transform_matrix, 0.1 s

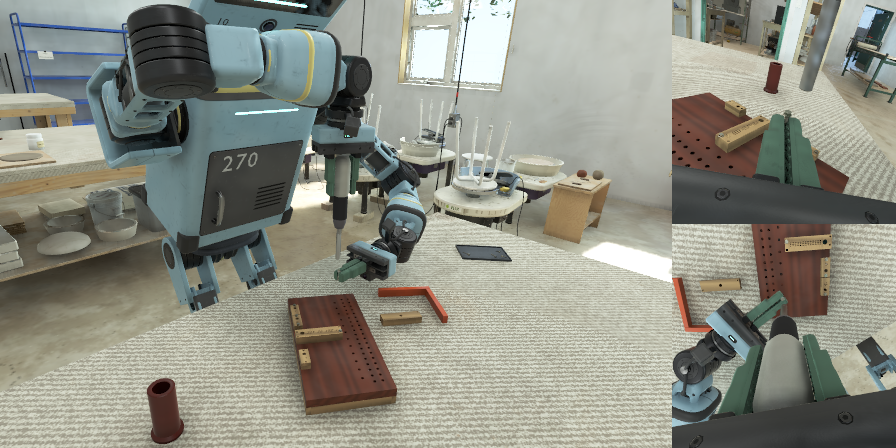R 376 2 1072, 0 0 -100, -41 -91 0, 35. L 383 8 880, 0 -100 -5, -100 0 0, 2. Base. Camera 907 -564 1303, -64 67 -37, 71 70 4
right matrix: 0.911 -0.413 -0.002 0.376 -0.413 -0.911 -0.003 0.002 -0.001 0.004 -1.000 1.072; gripper: 0.035
left matrix: 0.005 -1.000 -0.002 0.383 -0.045 0.002 -0.999 0.008 0.999 0.005 -0.045 0.880; gripper: 0.002
base: 0.000 0.000 0.000

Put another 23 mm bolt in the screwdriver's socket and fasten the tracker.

right matrix: 0.911 -0.413 -0.001 0.377 -0.413 -0.911 -0.003 0.002 0.000 0.004 -1.000 1.071; gripper: 0.001
left matrix: 0.005 -1.000 -0.002 0.383 -0.044 0.002 -0.999 0.008 0.999 0.005 -0.044 0.880; gripper: 0.005
